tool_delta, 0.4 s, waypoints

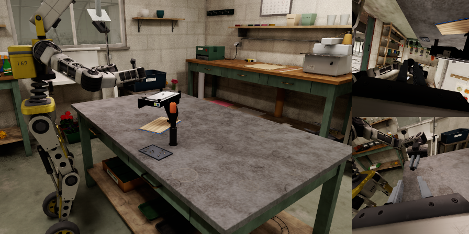R -317 283 1524, -60 30 74, 78 0 63, 37. L -403 332 1654, 23 33 -92, 97 -1 24, 14. Base. Camera 1336, 0 32 95, 100 0 0

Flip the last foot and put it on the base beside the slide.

R525502566479531504499 L453505485477466495493 B500500500
